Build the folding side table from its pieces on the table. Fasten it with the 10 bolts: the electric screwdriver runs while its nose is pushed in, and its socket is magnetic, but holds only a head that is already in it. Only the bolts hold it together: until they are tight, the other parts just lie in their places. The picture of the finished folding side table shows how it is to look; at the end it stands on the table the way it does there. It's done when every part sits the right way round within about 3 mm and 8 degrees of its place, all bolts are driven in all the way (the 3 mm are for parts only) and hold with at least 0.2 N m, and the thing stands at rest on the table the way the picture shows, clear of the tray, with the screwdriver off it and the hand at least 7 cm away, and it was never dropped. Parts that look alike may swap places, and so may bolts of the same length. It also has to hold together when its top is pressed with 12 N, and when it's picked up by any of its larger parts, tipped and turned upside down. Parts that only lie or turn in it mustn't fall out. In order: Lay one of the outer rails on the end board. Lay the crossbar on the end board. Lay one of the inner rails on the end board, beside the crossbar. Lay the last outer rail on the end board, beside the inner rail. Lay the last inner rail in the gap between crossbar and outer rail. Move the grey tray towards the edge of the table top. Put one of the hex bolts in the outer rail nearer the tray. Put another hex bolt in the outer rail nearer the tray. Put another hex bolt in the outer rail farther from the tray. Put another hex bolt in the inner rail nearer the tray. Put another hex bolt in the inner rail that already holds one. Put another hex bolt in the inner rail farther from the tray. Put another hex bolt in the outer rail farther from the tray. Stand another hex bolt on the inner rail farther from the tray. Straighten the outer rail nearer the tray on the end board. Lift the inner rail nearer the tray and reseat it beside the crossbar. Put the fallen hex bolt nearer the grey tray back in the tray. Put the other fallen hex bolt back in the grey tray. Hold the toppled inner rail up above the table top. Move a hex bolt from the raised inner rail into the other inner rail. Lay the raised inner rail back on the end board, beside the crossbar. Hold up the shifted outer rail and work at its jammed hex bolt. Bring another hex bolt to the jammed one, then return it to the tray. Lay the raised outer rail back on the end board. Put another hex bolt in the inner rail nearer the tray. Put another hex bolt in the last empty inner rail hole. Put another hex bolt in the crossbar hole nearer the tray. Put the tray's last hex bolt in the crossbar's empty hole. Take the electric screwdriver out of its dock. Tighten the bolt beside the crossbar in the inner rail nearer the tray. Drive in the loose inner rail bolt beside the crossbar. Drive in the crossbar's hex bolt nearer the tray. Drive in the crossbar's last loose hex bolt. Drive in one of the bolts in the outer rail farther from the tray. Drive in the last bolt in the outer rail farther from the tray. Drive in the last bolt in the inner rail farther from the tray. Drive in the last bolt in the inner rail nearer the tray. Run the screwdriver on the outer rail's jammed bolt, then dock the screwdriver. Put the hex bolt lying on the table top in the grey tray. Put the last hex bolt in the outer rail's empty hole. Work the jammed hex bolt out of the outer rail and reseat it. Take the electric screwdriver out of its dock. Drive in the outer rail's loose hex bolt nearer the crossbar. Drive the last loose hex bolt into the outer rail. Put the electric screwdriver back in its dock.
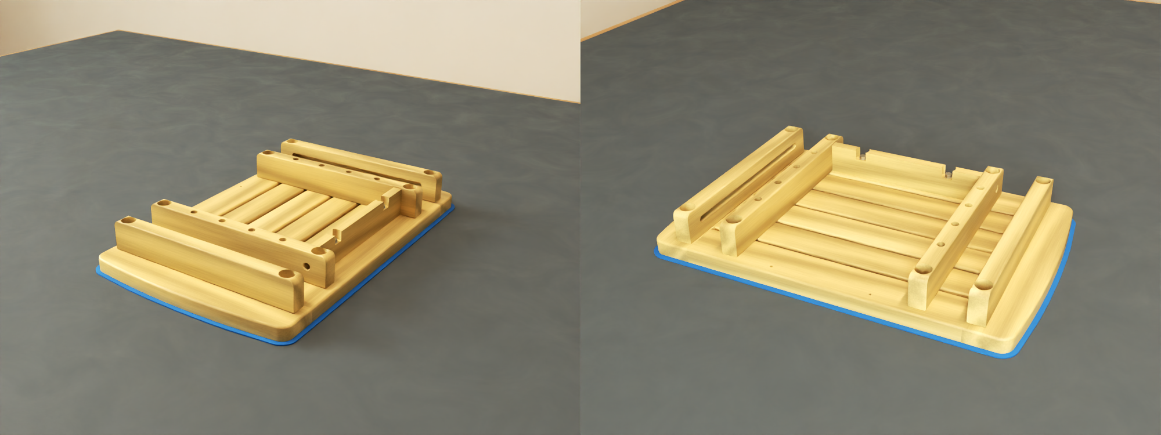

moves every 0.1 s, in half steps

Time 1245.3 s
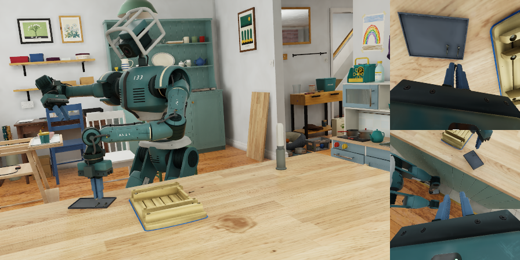C509 R352538638550577460453486413024e315511732 L408599543500600499597500474006e478546572

L444522550502474501500
L452528547500482500500
L466530535500488500500
L481526518
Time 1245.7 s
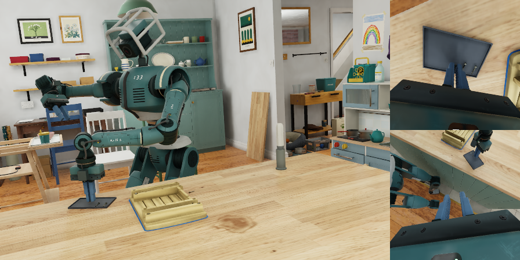C509 R352538638550577460453486413024e315511732 L398605551500600499599500487006e470551575

L492518507
L498508503
hold
hold
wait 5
